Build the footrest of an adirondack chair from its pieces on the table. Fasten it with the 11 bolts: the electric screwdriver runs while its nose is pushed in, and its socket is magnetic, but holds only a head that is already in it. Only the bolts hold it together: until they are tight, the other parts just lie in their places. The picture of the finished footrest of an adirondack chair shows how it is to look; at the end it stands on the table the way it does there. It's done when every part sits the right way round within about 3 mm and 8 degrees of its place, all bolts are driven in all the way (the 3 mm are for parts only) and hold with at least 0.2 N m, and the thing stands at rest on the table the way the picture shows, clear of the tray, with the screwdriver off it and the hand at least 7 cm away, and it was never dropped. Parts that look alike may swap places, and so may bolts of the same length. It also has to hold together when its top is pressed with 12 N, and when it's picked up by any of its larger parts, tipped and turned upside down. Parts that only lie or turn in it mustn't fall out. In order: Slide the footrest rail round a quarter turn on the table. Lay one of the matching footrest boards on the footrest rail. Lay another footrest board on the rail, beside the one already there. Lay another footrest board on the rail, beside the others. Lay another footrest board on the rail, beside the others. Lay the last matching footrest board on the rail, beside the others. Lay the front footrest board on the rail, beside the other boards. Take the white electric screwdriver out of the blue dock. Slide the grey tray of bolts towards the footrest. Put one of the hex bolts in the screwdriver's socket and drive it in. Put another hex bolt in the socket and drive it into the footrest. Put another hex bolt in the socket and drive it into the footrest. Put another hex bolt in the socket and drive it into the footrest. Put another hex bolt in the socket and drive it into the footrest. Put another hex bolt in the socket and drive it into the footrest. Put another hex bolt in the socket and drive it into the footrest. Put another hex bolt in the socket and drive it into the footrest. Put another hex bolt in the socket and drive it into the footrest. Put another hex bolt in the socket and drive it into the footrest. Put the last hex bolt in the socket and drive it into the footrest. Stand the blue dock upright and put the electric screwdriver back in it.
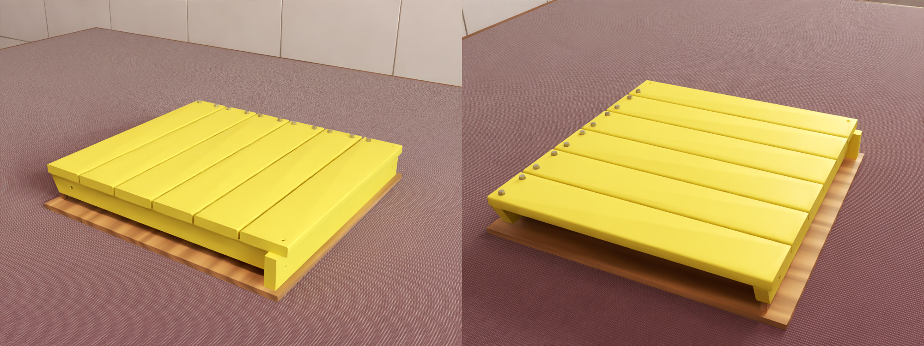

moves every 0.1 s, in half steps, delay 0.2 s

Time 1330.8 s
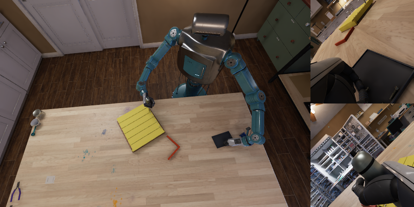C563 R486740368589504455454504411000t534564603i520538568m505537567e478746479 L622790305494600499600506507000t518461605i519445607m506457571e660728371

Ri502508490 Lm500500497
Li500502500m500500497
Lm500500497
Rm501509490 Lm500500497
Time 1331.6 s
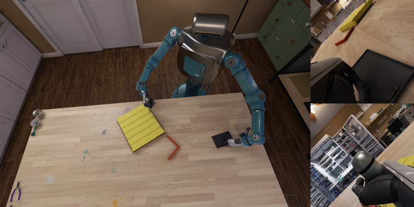C563 R486740368589504455455503411000t535564603i520538568m506537567e478746479 L622791305494600499600506507000t518460605i520448605m506455563e660728371

Ri501508490
Rm499509490
Le468550511
Ri500508490
Lt500498500i500500501
L502508500t500499500m500500501
Lm500500502
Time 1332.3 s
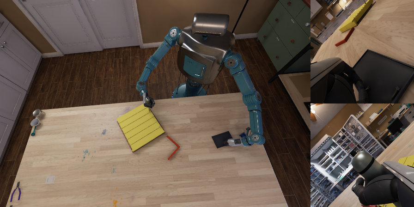C563 R486740368589504455454504411000t535564603i520538568m505537567e478746479 L622790305494600499600506507000t518460604i520447606m506455563e656734372

Li500502500
Lm500500502
Ri501507490
hold
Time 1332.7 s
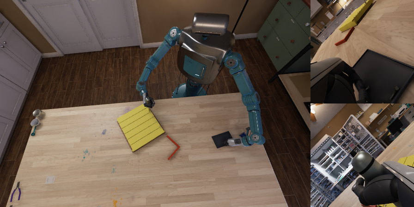C563 R486740368589504455454504411000t534564603i520538568m505537567e478746479 L622790305494600499600506507000t518460605i519447606m506455565e656734372

Lt500499500
R500510498502500498500 L502504500
R500504498502500500500 L502500500502500498500
R500498500 L502492500
R498494500500500500500 L500484500
R498486500i502507490m501509490 L500472502t500497499
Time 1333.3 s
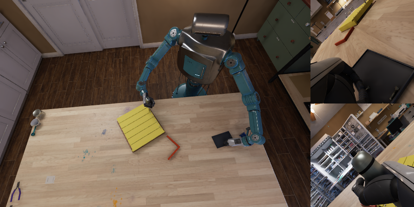C563 R487740367589505455454504411000t534564603i520538568m505537567e478745479 L622790305495600500600505507000t518460605i519447607m506455566e657734372

R498476500 L496462503502498500500i500502499m500500499
R500500500500500502500 L500510500500500500500t500497499i500503499m500500498
Lt500497499
Lm500500498
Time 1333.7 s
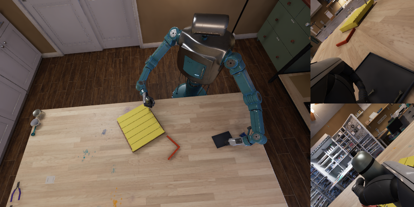C563 R486737367589504455454504411000t535564603i520538568m506537567e477745479 L622785305496600500600504508000t518459605i519448607m506455565e658733373

hold
hold
Ri500507490m499509490
hold
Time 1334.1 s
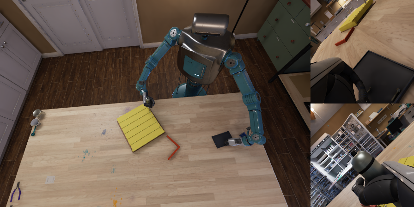C563 R487739367589506455455505411000t535564603i520538568m505537567e477745479 L622789305496600500600504507000t518459605i519448607m506455563e657734372

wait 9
Ri501507490m501509490
hold
hold
hold
hold
Rm500509490
hold
hold
hold
hold
hold
hold
Rm499509490
hold
Ri502507490
hold
hold
hold
Rm500509490
hold
Ri501507490
hold
hold
hold
Ri500508490
hold
hold
Rm501509490
hold
hold
Ri501507490
hold
Rm500509490 L500498500m500500501
R500500500 L500496500t500501500i500498500m500502503
R500494500 L500490500t500506501i499493501m500501507
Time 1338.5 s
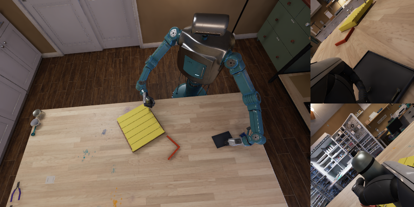C563 R487739367589506455454504411000t534564603i520538568m506537567e477745479 L622789305496600500600504507000t518459605i519448607m506455563e657734373

R498488500 L502484500t500507502i499492501
R498478500 L504472497t500505501m500500504
R500468500i502507490 L505460495m500500502
R500464500m500509490 L507456492m500500502
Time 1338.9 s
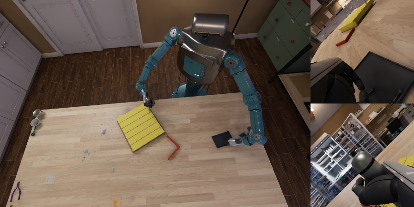C563 R486738367589506455454505411000t534564603i520538568m506537567e477744479 L623786305496600500600504507001t518465607i518441608m506457569e659733372

R502468502 L509460492m500500502
R502474502 L509468494m500500502
R500480500 L507478494m500500502
L505486497m500500502
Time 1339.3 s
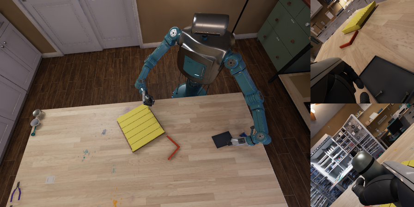C563 R487731367589505455455505411000t535564603i520538568m506537567e475742479 L624777303496600500600504507003t518466607i518439608m506457572e660729371

R500496500
Ri501507490
hold
hold
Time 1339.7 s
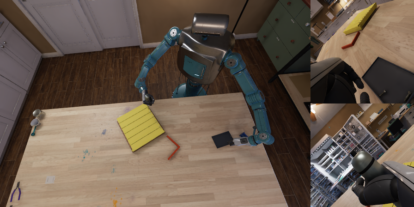C563 R486729367589505455455505411000t535564603i520538568m506537567e474742479 L625775303496600500600504507003t518466607i518439608m506457574e660728371

hold
hold
hold
Ri500508490
Rm499509490
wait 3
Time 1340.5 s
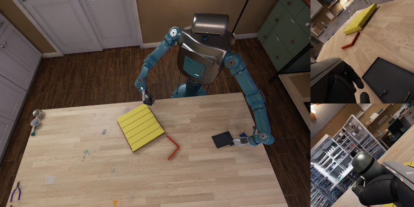C563 R487729367589505455455505411000t534564603i519538568m505537567e474742479 L625775303496600500600504507003t518466607i518439608m506457574e660728371

Ri502507490
Rm501509490
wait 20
Ri501507490
hold
hold
hold
hold
hold
hold
hold
hold
hold
hold
hold
hold
hold
hold
hold
hold
hold
Ri500508490
hold
hold
hold
